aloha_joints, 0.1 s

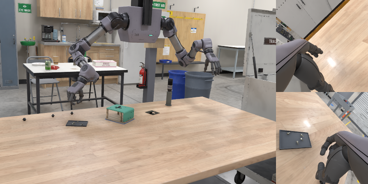R joints -27 47 100 4 -66 92, 315 -594 81, 1 0 -100, 36 -93 0, 8, tips 15 30 108, 22 63 110, 5 44 74, -11 40 66, -27 38 59. L joints 1 34 131 33 -88 13, 447 341 271, 0 0 -100, -98 17 0, 96, tips 15 12 123, 26 -105 124, 5 -106 125, -16 -106 122, -40 -102 103. Torso joints 527. Base. Camera 1881 -1093 560, -84 50 -23, 50 87 6
[0.013, 0.598, 2.287, 0.569, -1.531, 0.235, 1.00, 0.015, 0.012, 0.123, 0.026, -0.105, 0.124, 0.005, -0.106, 0.125, -0.016, -0.106, 0.122, -0.040, -0.102, 0.103, -0.472, 0.813, 1.744, 0.067, -1.149, 1.609, 0.09, 0.015, 0.030, 0.108, 0.022, 0.063, 0.110, 0.005, 0.044, 0.074, -0.011, 0.040, 0.066, -0.027, 0.038, 0.059, 0.527, 0.000, 0.000, 0.000]

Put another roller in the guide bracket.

[0.013, 0.596, 2.287, 0.568, -1.532, 0.234, 1.00, 0.015, 0.012, 0.123, 0.026, -0.105, 0.124, 0.005, -0.106, 0.125, -0.016, -0.106, 0.122, -0.040, -0.102, 0.103, -0.423, 0.843, 1.634, 0.137, -1.255, 1.784, 0.08, 0.015, 0.030, 0.108, 0.022, 0.063, 0.110, 0.005, 0.044, 0.073, -0.011, 0.040, 0.066, -0.027, 0.037, 0.058, 0.527, 0.000, 0.000, 0.000]
